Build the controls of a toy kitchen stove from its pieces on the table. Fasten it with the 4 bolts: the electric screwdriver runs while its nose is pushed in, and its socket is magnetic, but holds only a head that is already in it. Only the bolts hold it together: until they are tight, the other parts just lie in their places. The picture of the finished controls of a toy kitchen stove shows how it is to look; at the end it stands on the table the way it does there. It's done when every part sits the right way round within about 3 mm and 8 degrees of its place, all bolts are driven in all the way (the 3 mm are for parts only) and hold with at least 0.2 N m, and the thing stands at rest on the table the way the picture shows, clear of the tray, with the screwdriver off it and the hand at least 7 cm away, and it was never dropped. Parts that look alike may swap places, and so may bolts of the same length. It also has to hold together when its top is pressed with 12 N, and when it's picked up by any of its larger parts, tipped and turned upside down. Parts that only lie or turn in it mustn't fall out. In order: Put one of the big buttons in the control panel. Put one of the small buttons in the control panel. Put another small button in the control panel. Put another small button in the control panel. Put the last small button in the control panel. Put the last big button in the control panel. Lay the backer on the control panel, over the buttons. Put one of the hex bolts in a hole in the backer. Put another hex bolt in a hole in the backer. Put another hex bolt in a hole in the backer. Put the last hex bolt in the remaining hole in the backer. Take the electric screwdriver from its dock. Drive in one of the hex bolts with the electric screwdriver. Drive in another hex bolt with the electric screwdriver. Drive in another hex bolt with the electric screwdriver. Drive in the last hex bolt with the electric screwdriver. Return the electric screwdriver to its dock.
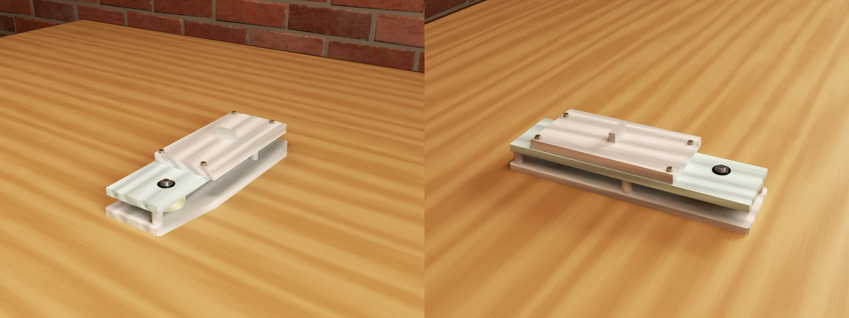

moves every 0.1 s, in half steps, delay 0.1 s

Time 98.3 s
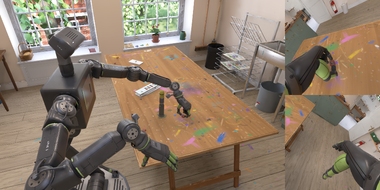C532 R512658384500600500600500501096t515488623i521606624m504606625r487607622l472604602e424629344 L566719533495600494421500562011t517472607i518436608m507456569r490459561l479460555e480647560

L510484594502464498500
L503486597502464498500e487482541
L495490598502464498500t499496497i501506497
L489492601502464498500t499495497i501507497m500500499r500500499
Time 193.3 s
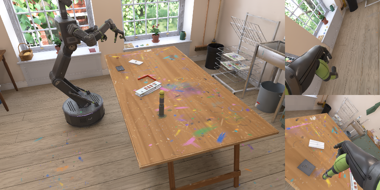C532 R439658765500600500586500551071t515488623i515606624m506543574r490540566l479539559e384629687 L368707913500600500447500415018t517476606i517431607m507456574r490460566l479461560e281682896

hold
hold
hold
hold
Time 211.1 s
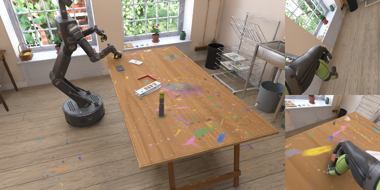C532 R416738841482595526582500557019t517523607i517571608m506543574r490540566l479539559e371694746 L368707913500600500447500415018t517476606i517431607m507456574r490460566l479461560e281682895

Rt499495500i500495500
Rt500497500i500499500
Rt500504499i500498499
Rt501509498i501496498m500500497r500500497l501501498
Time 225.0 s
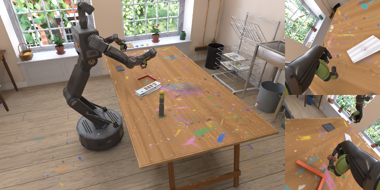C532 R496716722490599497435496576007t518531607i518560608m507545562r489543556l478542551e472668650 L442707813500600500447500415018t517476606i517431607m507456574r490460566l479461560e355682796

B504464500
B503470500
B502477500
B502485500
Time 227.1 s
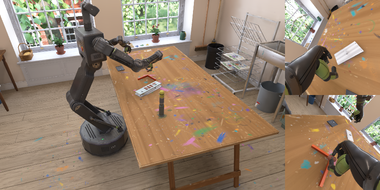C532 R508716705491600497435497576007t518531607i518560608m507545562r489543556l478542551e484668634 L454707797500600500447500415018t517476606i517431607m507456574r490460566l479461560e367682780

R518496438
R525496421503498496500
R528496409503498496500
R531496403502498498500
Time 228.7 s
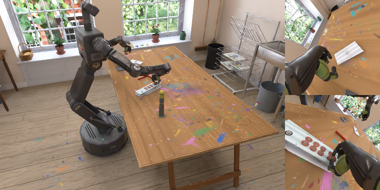C532 R524726660497600502432496573007t517531607i518561608m507545562r489543556l478542551e481666609 L454707797500600500447500415018t517476606i517431607m507456574r490460566l479461560e367682780

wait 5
R498498500
R497502504496500503500
R497506506493500505500
R499504506
R498502502498502500500
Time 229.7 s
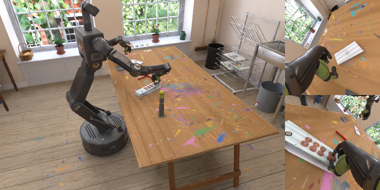C532 R524727660495600499432497573007t517531607i518561608m507545562r489543556l478542551e482666611 L454707797500600500447500415018t517476606i517431607m507456574r490460566l479461560e367682780

R498500498
R498500498
R498500500498500502500
R496500499
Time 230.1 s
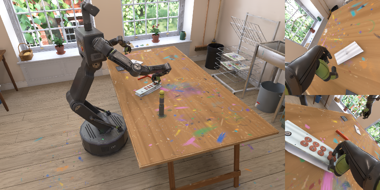C532 R524728660495600498432497574007t517531607i518561608m507545562r489543556l478542551e482666612 L454707797500600500447500415018t517476606i517431607m507456574r490460566l479461560e367682780

R496500499496500503500
R498500500495500505500
R498500500495498507500
R498500500493498507500
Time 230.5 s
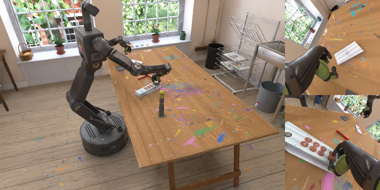C532 R524728660491600496433498574007t517531607i518561608m507545562r489543556l478542551e483666614 L454707797500600500447500415018t517476606i517431607m507456574r490460566l479461560e367682780

R500500500493500505500
R500500500496500503500
R500498500498500502500
hold
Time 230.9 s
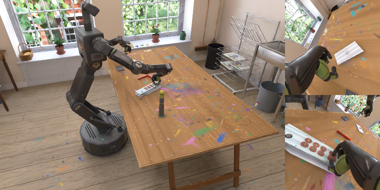C532 R524729660487599491432497573007t517531607i518561608m507545562r489543556l478542551e485665619 L454707797500600500447500415018t517476606i517431607m507456574r490460566l479461560e367682780

R498498500i502487493
Ri503487493
hold
Rt500512494
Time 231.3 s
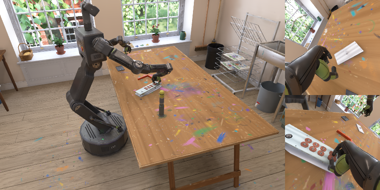C532 R524729660487599491432498573006t517531607i518560608m507545562r489544556l478542551e485665619 L454707797500600500447500415018t517476606i517431607m507456574r490460566l479461560e367682780

hold
Ri500488493
Rt500512494
hold
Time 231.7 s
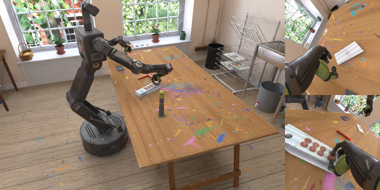C532 R524729660487599491432498573006t517531608i520559608m507545562r489544556l478542551e485665619 L454707797500600500447500415018t517476606i517431607m507456574r490460566l479461560e367682780

Rt501512493
R498500500t501511494i501489494
Rt501505498i501495498
Rt500499500i501503500m500500501
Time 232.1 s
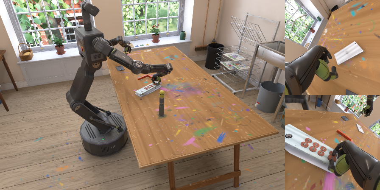C532 R524729660487599491432498573006t517531608i518559608m507545562r489544556l478542551e485665619 L454707797500600500447500415018t517476606i517431607m507456574r490460566l479461560e367682780

Rt500496500i500505500
Rt499494500i499507500r500499501l500500501
Rt500496500m500499505r500498504l500499504
Rt500499499m500500506r501497507
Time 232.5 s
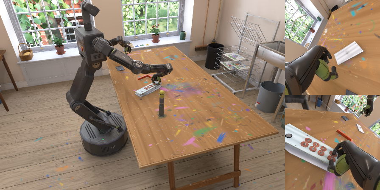C532 R524729660487599491432498573012t517528608i518564608m507545563r489543556l478542551e485665619 L454707797500600500447500415018t517476606i517431607m507456574r490460566l479461560e367682780

Rt500501499m500500506r501498507l500499504
Rm500499505r500499505l501499504
R498496500m500499504r500500503l501499504
R498494500m500499503r500500502l501499503
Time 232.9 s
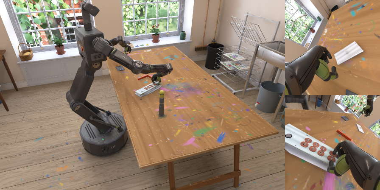C532 R524729660487599491432498573013t517527607i518566608m507545571r490540564l478540556e485665619 L454707797500600500447500415018t517476606i517431607m507456574r490460566l479461560e367682780

R498492500m500500502l500499502
hold
hold
hold
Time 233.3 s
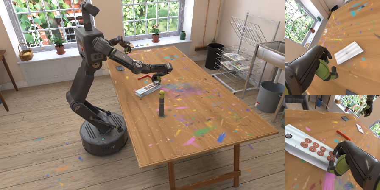C532 R524728660487599491432498573013t517527607i518566608m506544574r490540566l479539559e485665619 L454707797500600500447500415018t517476606i517431607m507456574r490460566l479461560e367682780

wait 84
R496494499
R496488499
R498482498
R498476498
R498470500
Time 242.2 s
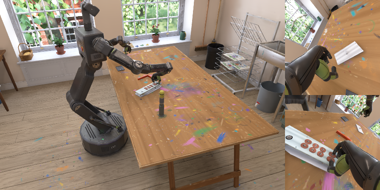C532 R524727660487599491432498573013t517527607i518566608m506544574r490540566l479539559e485665618 L454707797500600500447500415018t517476606i517431607m507456574r490460566l479461560e367682780

R498466502
R498464500
R498464500e506484489
R496476499
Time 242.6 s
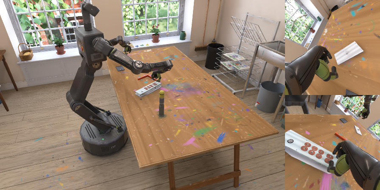C532 R524720660487599491432498573013t517527607i518566608m506544574r490540566l479539559e485663615 L454707797500600500447500415018t517476606i517431607m507456574r490460566l479461560e367682780

hold
hold
hold
hold
hold
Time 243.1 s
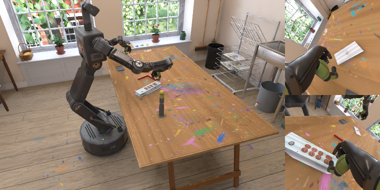C532 R524717660487599491432498573013t517527607i518566608m506544574r490540566l479539559e486662614 L454707797500600500447500415018t517476606i517431607m507456574r490460566l479461560e367682780

Rt501499503i499503504m500500503
Rt501490511i499513513m499502517
Rt502479517i501528517m498520540
Rt499468513i504530511m499544544
Rt499473506i505521503m501554532
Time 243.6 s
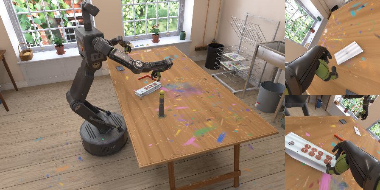C532 R524717660487599491432498573044t519512622i517589625m505553605r490540566l479539559e486662614 L454707797500600500447500415018t517476606i517431607m507456574r490460566l479461560e367682780

Rt498483499i505508499m502537512
Rt498492498i503505499m501523501
Rt498497499
Ri501503499
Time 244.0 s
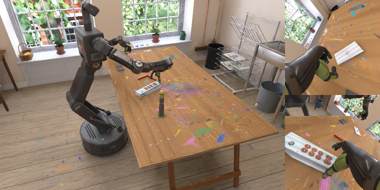C532 R524717660487599491432498573096t516489623i523605625m506603626r490540566l479539559e486662614 L454707797500600500447500415018t517476606i517431607m507456574r490460566l479461560e367682780

hold
B500502500
B500509500
B499521500
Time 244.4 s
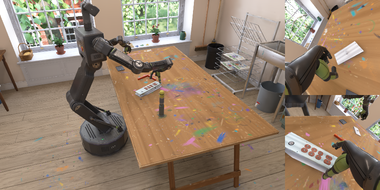C532 R524718661487599491432497573096t515488623i524606624m506606625r490540566l479539559e485662614 L454707797500600501447500415018t517476606i517431607m507456574r490460566l479461560e367682780

B499534500
B499544500
B499552500
B498558500
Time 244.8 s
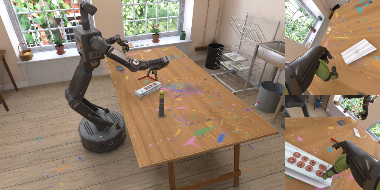C532 R515717674487599491432498573096t515488623i524606624m506606625r490540566l479539559e479662625 L446707810500600500447500415018t517476606i517431607m507456574r490460566l479461560e359682791

B498561500
B499560500
B499557500
B499552499
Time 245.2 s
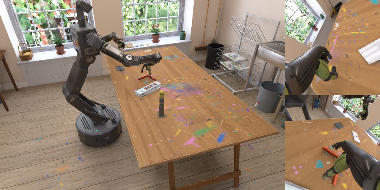C532 R501717696487599491432498573096t515488623i524606624m506606625r490540566l479539559e465662647 L432707833500600500447500415018t517476606i517431607m507456574r490460566l479461560e346682813

B499544499
B499534500
B499522501
B499510500
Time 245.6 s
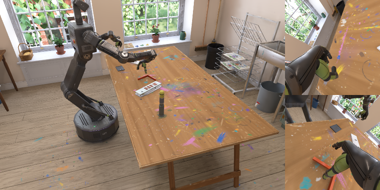C532 R492717712487599491432498573096t515488623i524606624m506606625r490540566l479539559e455662663 L423707848500600500447500416018t517476606i517431607m507456574r490460566l479461560e337682829

hold
hold
hold
hold
